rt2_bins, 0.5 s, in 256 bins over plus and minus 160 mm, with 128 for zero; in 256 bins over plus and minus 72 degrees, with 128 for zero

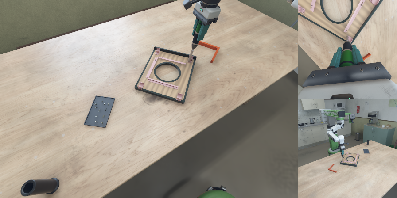R 859 -319 183, 0 0 -100, 99 -16 0, 31. Base. Head -31 59. Camera 500 160 548, 44 -27 -86, -52 -85 0

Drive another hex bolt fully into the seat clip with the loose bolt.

0 120 129 126 127 122 128 254 128 128 128 128 128
